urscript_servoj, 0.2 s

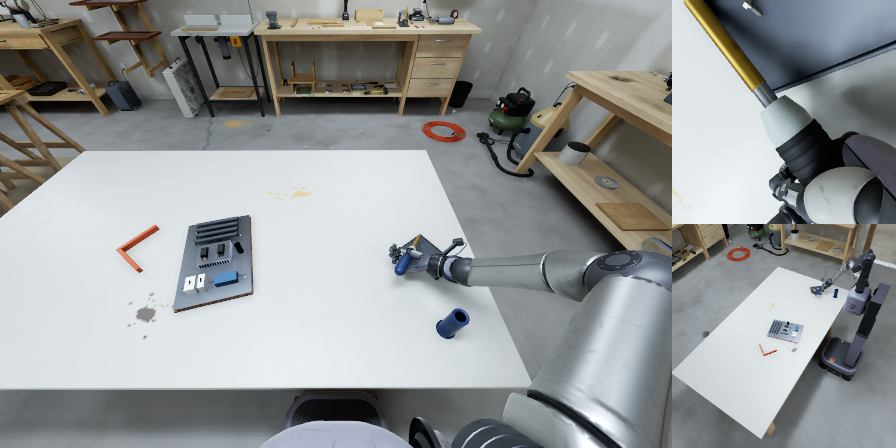R joints 109 51 16 94 -118 37 -145, 532 -183 828, 67 72 17, -2 24 -97, 0, tips 14 55 98, 17 61 105, 4 32 102, -10 44 100. Torso joints 737. Base. Head 0 50. Camera 129 -3 1406, 65 0 -76, 0 -100 0
servoj([1.8976, 0.8883, 0.2848, 1.6441, -2.0522, 0.6472, -2.5284])
rq_move(255)
set_thumb([0.014, 0.055, 0.098])
set_index([0.017, 0.061, 0.105])
set_middle([0.004, 0.032, 0.102])
set_ring([-0.010, 0.044, 0.100])
set_torso([0.737])
set_base([0.000, 0.000, 0.0000])
set_head([-0.0011, 0.8655])

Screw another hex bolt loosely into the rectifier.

servoj([1.9437, 0.8602, 0.2417, 1.6602, -2.0806, 0.6242, -2.4893])
set_thumb([0.016, 0.068, 0.091])
set_index([0.017, 0.054, 0.103])
set_middle([0.005, 0.027, 0.099])
set_ring([-0.010, 0.044, 0.101])
set_base([0.000, 0.000, 0.0001])
